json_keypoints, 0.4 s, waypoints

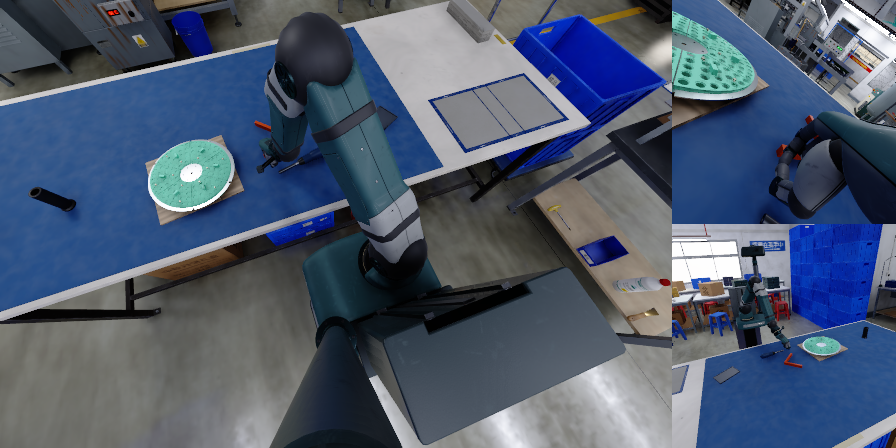R 563 218 31, 8 16 -98, 97 21 12, 0, tips 18 40 106, 19 53 107, 6 45 63. Base. Camera -7 155 725, 34 -12 -93, -33 -95 0
{"arm": {"points": [552.5, 199.5, 148.9, 552.9, 216.1, 29.7, 572.3, 220.4, 32.0], "thumb": [18.2, 40.1, 105.8], "index": [19.4, 52.8, 107.4], "middle": [6.5, 45.0, 62.7]}, "base": [0.0, 0.0, 0.000]}

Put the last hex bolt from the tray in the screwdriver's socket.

{"arm": {"points": [552.2, 202.1, 132.4, 552.6, 218.9, 13.2, 572.5, 223.3, 15.6], "thumb": [18.8, 43.1, 104.6], "index": [20.0, 49.3, 105.3], "middle": [6.5, 44.4, 62.9]}}
